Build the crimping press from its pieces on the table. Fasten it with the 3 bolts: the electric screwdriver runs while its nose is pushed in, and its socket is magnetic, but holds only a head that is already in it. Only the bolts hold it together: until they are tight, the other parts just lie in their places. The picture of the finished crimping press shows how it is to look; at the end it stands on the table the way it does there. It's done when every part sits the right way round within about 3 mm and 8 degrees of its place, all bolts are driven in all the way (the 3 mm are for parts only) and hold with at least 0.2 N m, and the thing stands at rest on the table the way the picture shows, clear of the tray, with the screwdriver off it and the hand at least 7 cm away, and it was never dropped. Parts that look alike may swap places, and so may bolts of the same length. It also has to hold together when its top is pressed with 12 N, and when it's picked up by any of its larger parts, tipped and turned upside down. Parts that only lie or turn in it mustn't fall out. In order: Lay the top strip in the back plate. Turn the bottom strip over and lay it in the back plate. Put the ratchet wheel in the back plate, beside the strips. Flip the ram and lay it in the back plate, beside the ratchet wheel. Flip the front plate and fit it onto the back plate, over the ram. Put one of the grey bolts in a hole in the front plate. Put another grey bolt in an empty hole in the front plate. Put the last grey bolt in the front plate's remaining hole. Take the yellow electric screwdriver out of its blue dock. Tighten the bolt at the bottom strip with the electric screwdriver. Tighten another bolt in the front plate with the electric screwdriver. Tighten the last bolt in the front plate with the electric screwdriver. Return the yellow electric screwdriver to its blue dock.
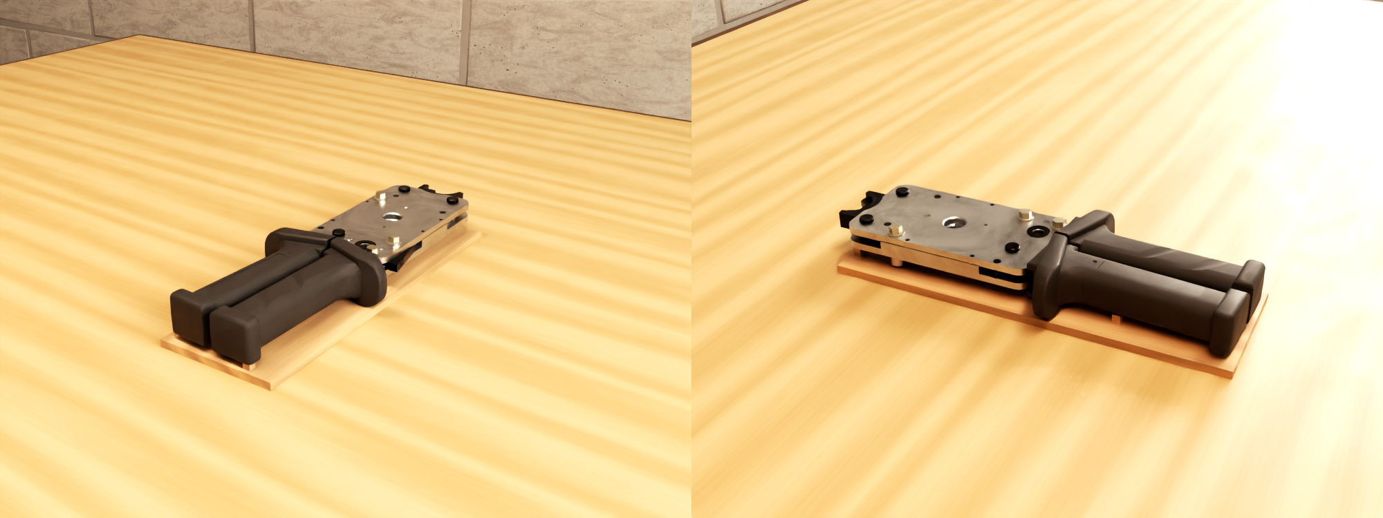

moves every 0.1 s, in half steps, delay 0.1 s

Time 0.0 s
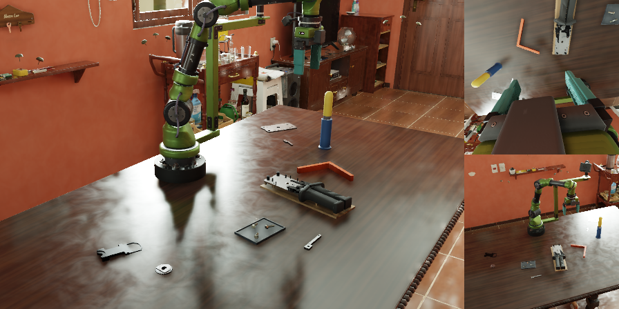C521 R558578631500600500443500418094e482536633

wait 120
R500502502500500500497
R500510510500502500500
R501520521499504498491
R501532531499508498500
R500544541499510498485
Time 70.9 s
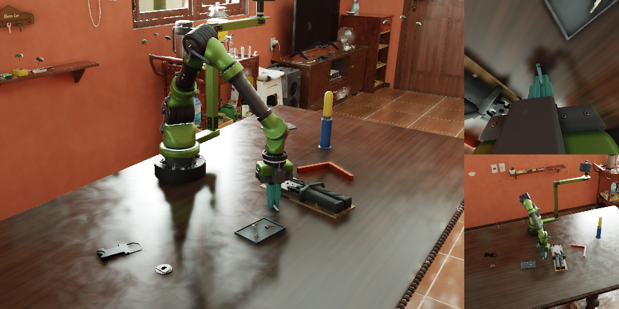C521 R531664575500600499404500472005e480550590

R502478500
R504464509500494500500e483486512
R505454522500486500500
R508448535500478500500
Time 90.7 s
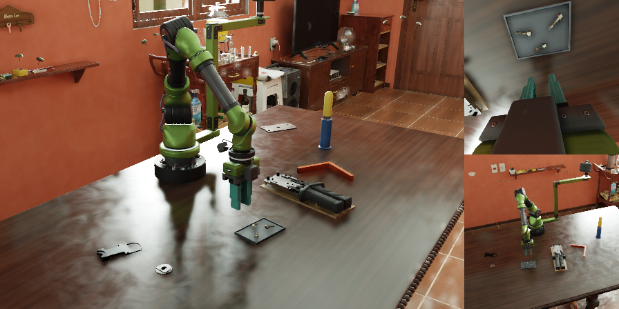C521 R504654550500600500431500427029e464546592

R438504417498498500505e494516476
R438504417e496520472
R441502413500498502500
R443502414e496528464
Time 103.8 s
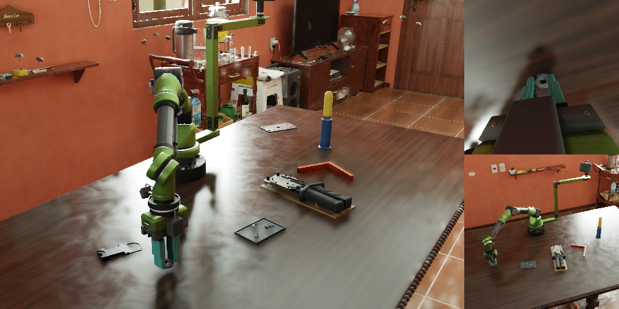C521 R465660496500600500430500429027e461571567

R545494560502532500500
R550494566502534500500
R553494569500536500500
R553494571500536500500
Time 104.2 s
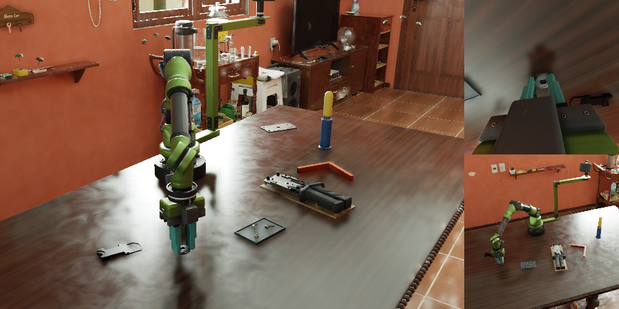C521 R476659511500600500414499449027e469558577

R554494573500536500500
R554492573502536500500
R554490573502536499500
R552492573500538498500
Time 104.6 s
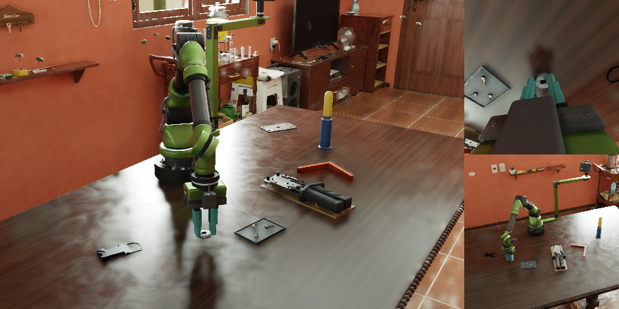C521 R487658525499600500404499471027e474552585

R552494573500538500500
R550496572502536500500
R550496572502536500500
R552496573500536500500
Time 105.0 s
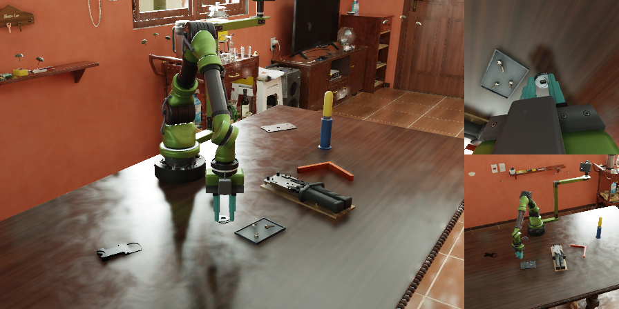C521 R500656543500600500400500503027e481545598

R554494573500536500500
R554496573500538500500
R555498571500538500500
R555496571502536500500
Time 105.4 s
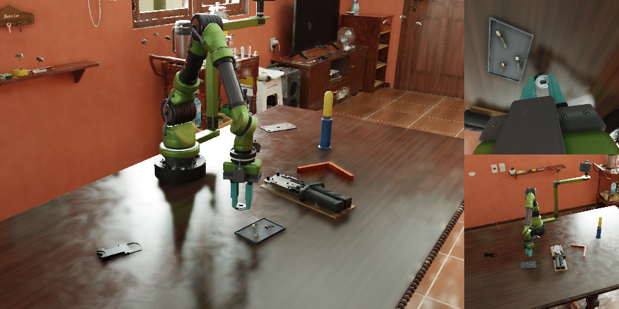C521 R512655559499600499405500531027e485542608

R553494569502536499500
R553496569500536498500
R553496571500538500500
R552496573500538500500
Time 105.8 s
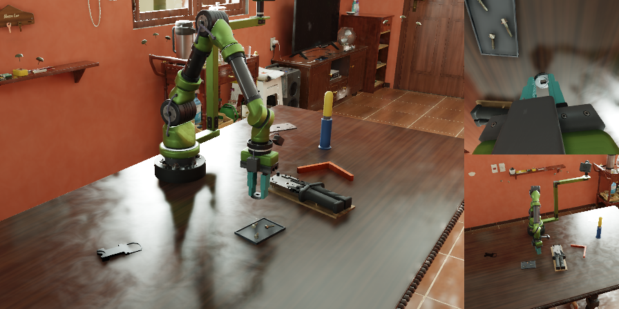C521 R522654573500600500415500552027e487541614

R552498573500536500500
R552496573500536498500
R551494570500534498500
R544492562502532500500
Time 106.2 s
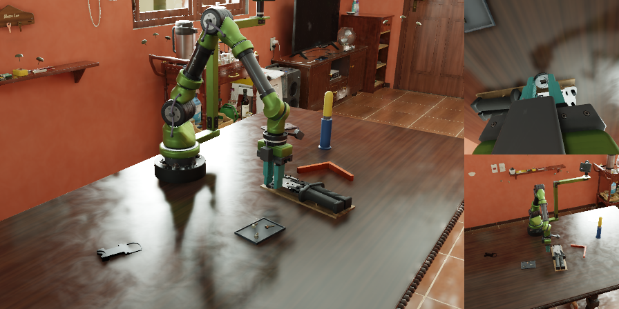C521 R533654589500600499433500574027e490540622

R537494552502526500500
R529496540500520500500
R520500528500516500500
R511508515
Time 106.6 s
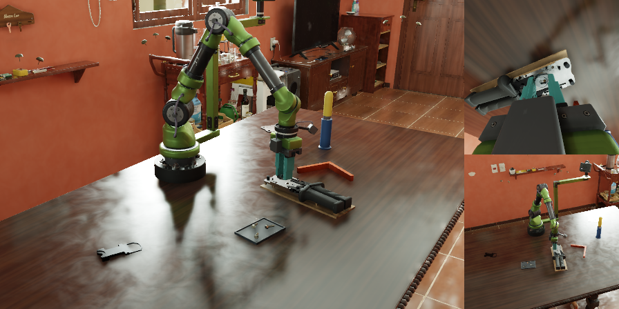C521 R542652601499600500450500587027e493541628

R504514507500504498500
hold
R500502500
hold
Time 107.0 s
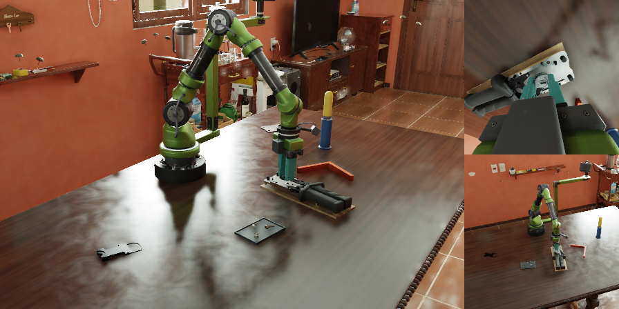C521 R543654603500600500453500588027e494542628

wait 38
R500502500
R500508500
R500514500
R502516500
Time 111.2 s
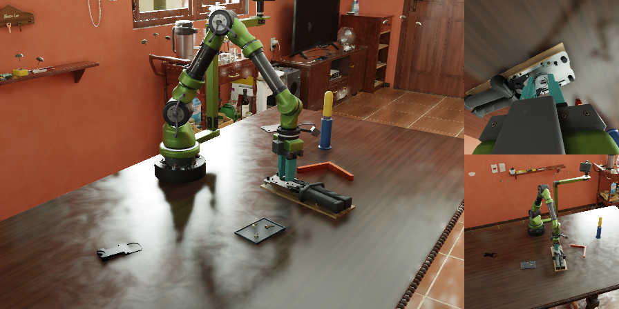C521 R543656603500600500453500588027e496542628

R502514500
R500512500
R500510500
R501504502
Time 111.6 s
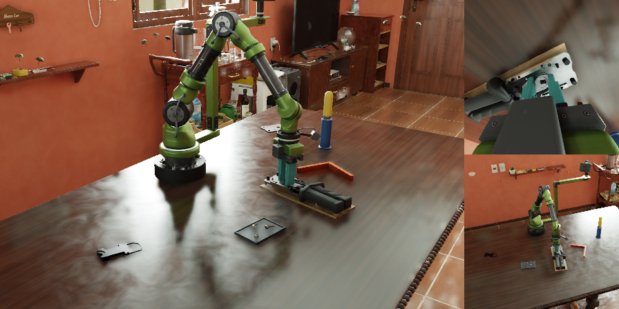C521 R543659603500600500453500588027e497543628

R505502503500496500500
R505502503500482500500
R504500501500472500500
R502500499500472500500
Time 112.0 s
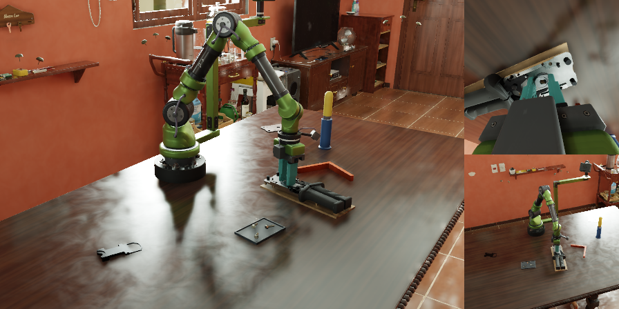C521 R544659603500600500443500582027e498543627

R502500499502476500500
R502500500500480500500e499500487
R502500499500482500500
hold
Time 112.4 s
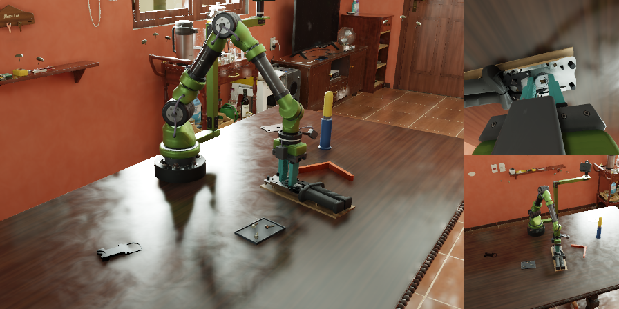C521 R545659603500600500430500572027e497544625

hold
hold
hold
R500500502500500500514
R500500502500500500506
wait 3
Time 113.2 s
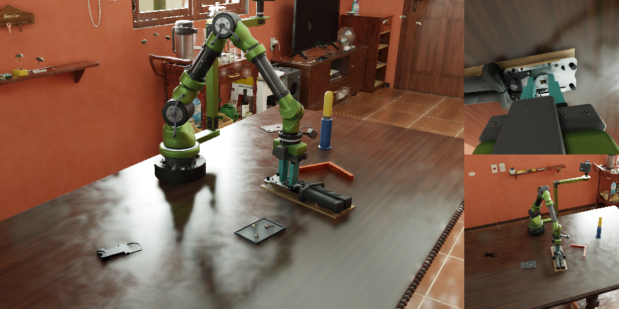C521 R545659603500600500430500571027e497544625

hold
R500500498
hold
hold
hold
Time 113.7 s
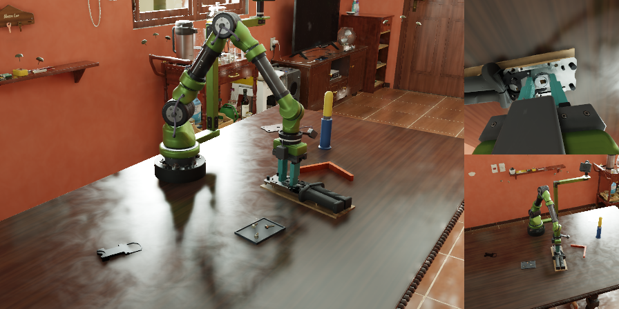C521 R545659603500600500430500571033e497544625

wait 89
R500492500
R499480498500500500504
R488474489
R473478477
R454488462500502500500
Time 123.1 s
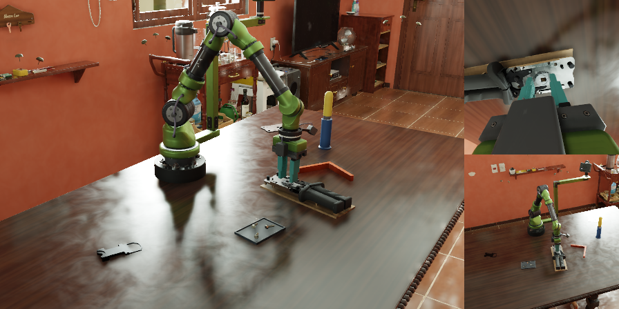C521 R543654601500600500430500571036e493541625

R435496447500504502503
R421500435
R416500430500502500503
R414500430500504500500
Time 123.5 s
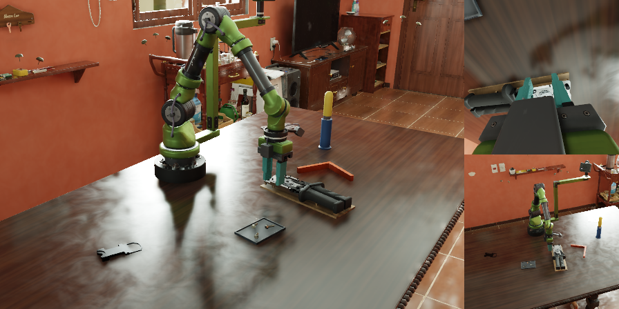C521 R528653589500600500431500572043e486539621

R416498432500504500503
R416500432500504500500
R416502430500504502503
R416502432500504502500
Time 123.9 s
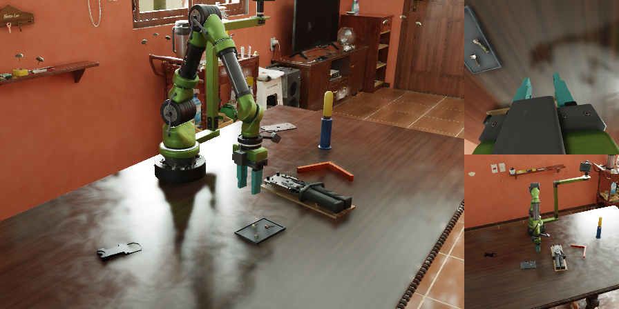C521 R509653574500600500433500575049e480538616

R416498432500504500503
R418496432
R420498433500502502503
R420500433500504502500
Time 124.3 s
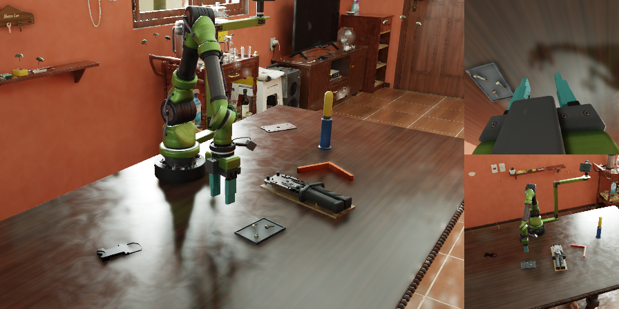C521 R493653560500600501435500576052e477539611

R418500432
R416500432498504500500
R414500431498504500500
R415500434500504502500
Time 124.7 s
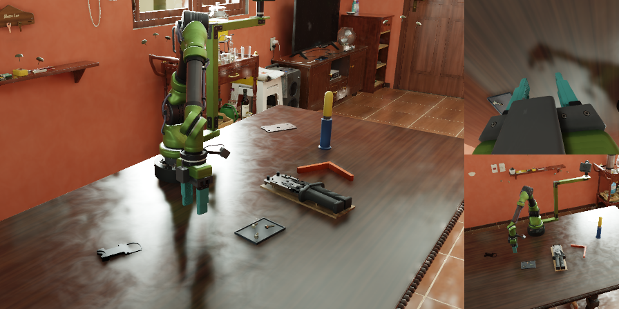C521 R475653545500600500437500578055e475542602

R418500432500504502505
R418502430
R416502432500504500500
R420500433
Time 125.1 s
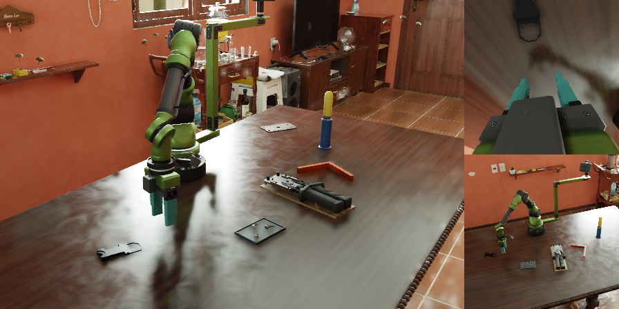C521 R457653530500600501439499579055e470548590

R421500435498504500497
R431500444
R444498453498502501500
R460500463
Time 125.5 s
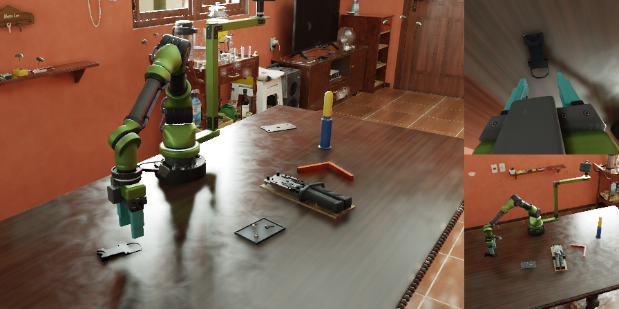C521 R440653517500600501441500581059e462556579

R471502474
R485502484500502500500
R495500495500502500500
hold
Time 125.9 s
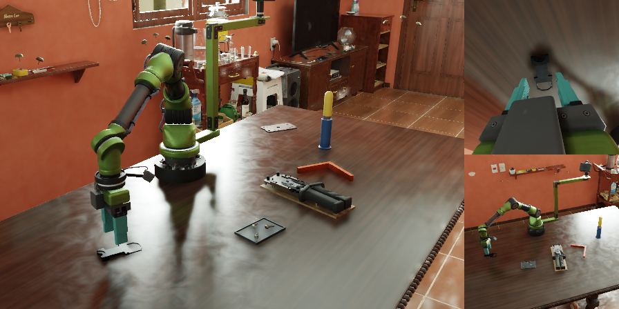C521 R433653511500600500442500582057e459561575

hold
hold
hold
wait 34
R500504500
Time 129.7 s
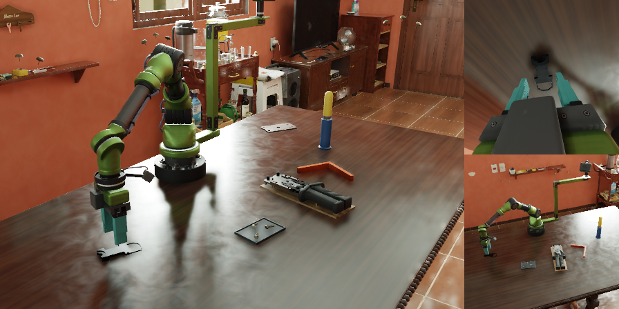C521 R433653511500600500442500582057e459561575

R498512500
R496520499500502500500
R496530499500504500500
R498536500
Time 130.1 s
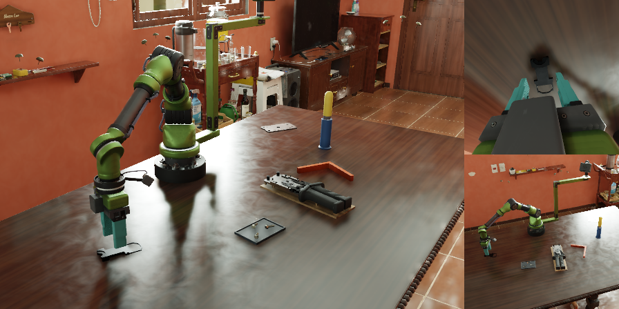C521 R432658510500600500444500583057e459563573

R498532500500502500500
R498524500
R498518500
R500516500
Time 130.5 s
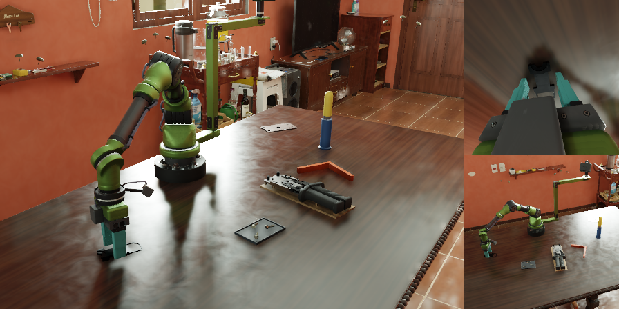C521 R432663510500600500444500583057e458565571

hold
hold
R500500500500500500460
R500500500500500500460
R500500500500500500460
